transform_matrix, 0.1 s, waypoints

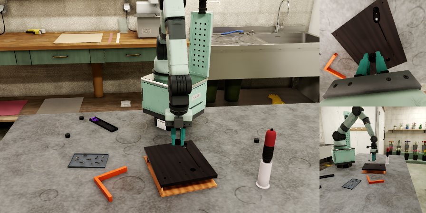R 323 263 131, -1 -1 -100, -59 81 0, 21. Camera 1141 840 712, -71 -58 -40, -63 78 0
matrix: -0.805 -0.593 -0.006 0.323 -0.593 0.805 -0.007 0.263 0.009 -0.002 -1.000 0.131; gripper: 0.021

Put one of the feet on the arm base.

matrix: -0.729 -0.684 -0.009 0.317 -0.684 0.729 -0.003 0.383 0.009 0.004 -1.000 0.114; gripper: 0.000
